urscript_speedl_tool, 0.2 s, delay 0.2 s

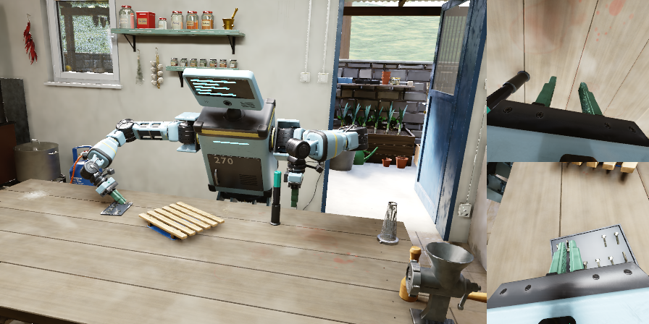R -554 664 1680, 71 70 -5, -8 0 -100, 8. L 210 519 1358, 0 100 0, -24 0 -97, 44. Base. Camera 691, 1 26 97, 100 -3 0

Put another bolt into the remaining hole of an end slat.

speedl(in_tool([0.099, 0.010, -0.005, -0.02, -0.28, 0.11]), a=5) # right
rq_move(254) # right
speedl(in_tool([0.000, 0.000, 0.000, 0.00, 0.00, 0.00]), a=5) # left
rq_move(154) # left
set_base([0.000, 0.000, 0.00])
